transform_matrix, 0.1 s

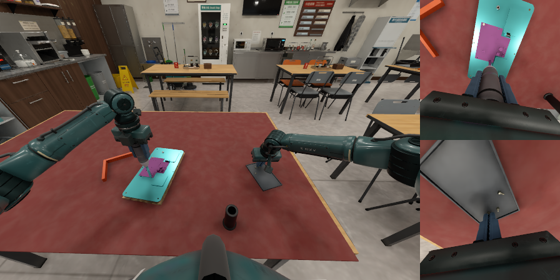R 587 -230 18, 31 0 -95, -1 100 -1, 2. L 493 268 162, 0 -1 -100, -12 -99 1, 36. Base. Camera 115 1 529, 79 2 -61, 2 -100 0
right matrix: -0.949 -0.012 0.315 0.587 -0.014 1.000 -0.003 -0.230 -0.315 -0.008 -0.949 0.018; gripper: 0.002
left matrix: 0.993 -0.121 -0.002 0.493 -0.121 -0.993 -0.005 0.268 -0.001 0.005 -1.000 0.162; gripper: 0.036
base: 0.000 0.000 0.000

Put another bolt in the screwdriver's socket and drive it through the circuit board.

right matrix: -0.950 -0.011 0.312 0.587 -0.013 1.000 -0.005 -0.230 -0.312 -0.009 -0.950 0.017; gripper: 0.000
left matrix: 0.993 -0.121 -0.003 0.493 -0.121 -0.993 -0.005 0.268 -0.003 0.005 -1.000 0.155; gripper: 0.000
